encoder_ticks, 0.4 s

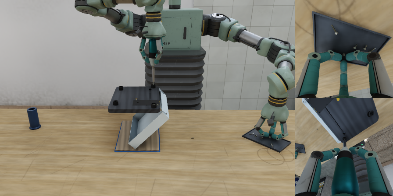R joints 113 30 -95 109 -102 109 18, 429 -101 290, -3 2 -100, -91 -42 2, 22, tips 0 -19 146, 20 12 147, -13 9 146. L joints 69 44 -80 73 -137 107 -97, 542 358 6, -10 6 -99, -4 -100 -5, 12, tips 0 14 133, 12 -7 132, -12 -7 133. Torso joints 323. Base. Camera 1416 -90 515, -93 -4 -37, -4 100 -1
3337,2389,973,3292,884,3285,2258,22,0,-19,146,20,12,147,-13,9,146,2836,2551,1140,2884,484,3266,945,12,0,14,133,12,-7,132,-12,-7,133,323,0,0,2048

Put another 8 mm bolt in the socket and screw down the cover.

3349,2374,944,3275,902,3281,1966,8,0,7,130,-12,-9,123,16,-9,123,2829,2548,1141,2877,484,3256,946,12,0,13,133,12,-7,132,-12,-7,133,323,0,0,2048
